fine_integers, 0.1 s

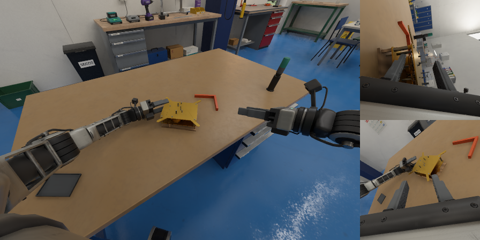R 476 -107 231, 47 81 -34, 71 -58 -40, 50. L 623 217 79, 65 -76 1, -31 -25 92, 58. Base. Head 14 45. Camera 119 19 507, 69 17 -71, 24 -97 0
47567,-10750,23063,-19913,-6139,-10741,5031,62283,21722,7931,16117,2449,8702,5806,0,0,0,2390,7858

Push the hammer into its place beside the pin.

47570,-10751,23064,-19906,-6163,-10730,5031,61970,22160,7932,16070,2604,8554,5806,-1,0,0,2384,7858
